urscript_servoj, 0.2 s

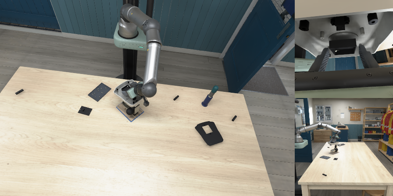R joints -32 69 -37 55 6 98 136, 597 77 966, -48 -53 -70, 74 -67 0, 64. Torso joints 588. Base. Camera 1219 159 1788, -57 4 -82, -7 99 9
servoj([-0.5588, 1.2090, -0.6441, 0.9627, 0.0989, 1.7090, 2.3764])
rq_move(107)
set_torso([0.588])
set_base([0.000, 0.000, 0.0000])

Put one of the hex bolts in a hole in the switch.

servoj([-0.5585, 1.2151, -0.6422, 0.9641, 0.1017, 1.7010, 2.3799])
